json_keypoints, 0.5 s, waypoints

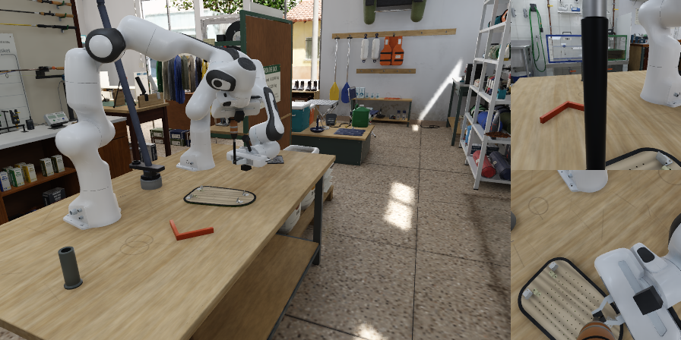R 442 49 344, -43 39 -81, 67 74 -1, 33. L 443 59 157, -25 -97 0, -97 25 0, 2. Camera 1134 -1221 605, -40 86 -32, 91 42 -2
{"right": {"points": [494.4, 2.6, 442.1, 424.5, 29.5, 344.7, 460.0, 68.5, 344.3]}, "left": {"points": [473.3, 175.0, 157.6, 432.2, 61.7, 157.2, 453.4, 56.1, 157.2]}}

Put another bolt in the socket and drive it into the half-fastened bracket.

{"right": {"points": [494.2, 2.6, 444.0, 427.8, 33.1, 346.5, 456.6, 64.8, 346.2]}, "left": {"points": [473.4, 175.1, 157.9, 424.6, 63.8, 157.6, 461.3, 54.2, 157.6]}}
